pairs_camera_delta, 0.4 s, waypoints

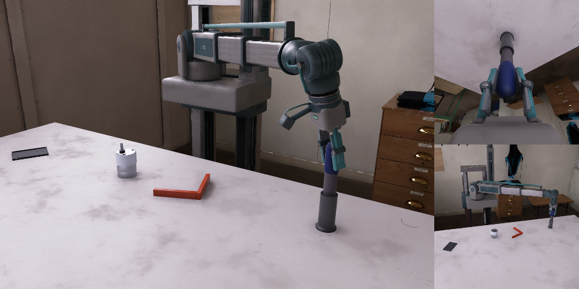R 257 33 921, 23 90 37, -28 -31 91, 34. Base. Camera 515, 0 -94 -34

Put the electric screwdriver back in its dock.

position x=+0 y=+3 z=+1 rotation rx=+0.2 ry=+0.0 rz=+0.1 grip=+20
